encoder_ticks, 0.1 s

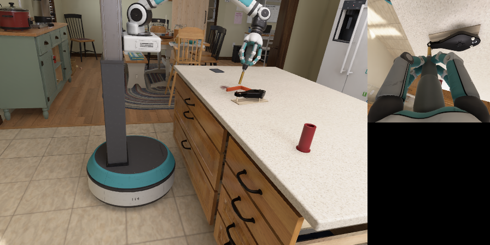R joints 23 48 72 -24 74 48, 583 -328 961, -34 -28 -90, 50 -86 8, 24, tips 0 -20 146, 21 -7 146, 12 17 146, -11 15 146, -18 -6 145. Torso joints 680. Base. Camera -66 -1501 1184, 25 88 -41, 97 -24 6
2309,2590,2870,1773,2891,2589,24,0,-20,146,21,-7,146,12,17,146,-11,15,146,-18,-6,145,680,0,0,2048

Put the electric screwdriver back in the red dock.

2310,2587,2872,1775,2889,2587,21,1,10,125,-19,8,112,-10,-20,110,14,-18,112,20,7,111,680,0,0,2048
